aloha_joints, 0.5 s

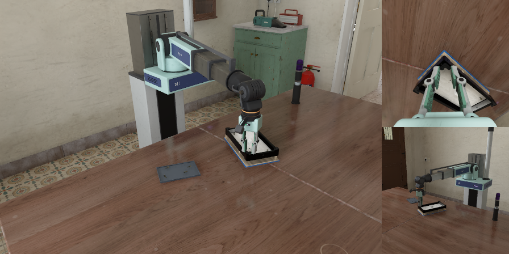R joints 13 86 118 115 0 -87 55, 724 -153 65, 0 0 -100, -93 -37 0, 25. Torso joints 605. Base. Camera 1399 -908 658, -72 53 -44, 61 79 -5
[0.223, 1.509, 0.118, 0.115, -0.002, -1.511, 0.968, 0.26, 0.605, 0.000, 0.000, 0.000]

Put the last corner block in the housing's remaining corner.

[0.222, 1.504, 0.118, 0.115, -0.002, -1.506, 0.968, 0.00, 0.605, 0.000, 0.000, 0.000]
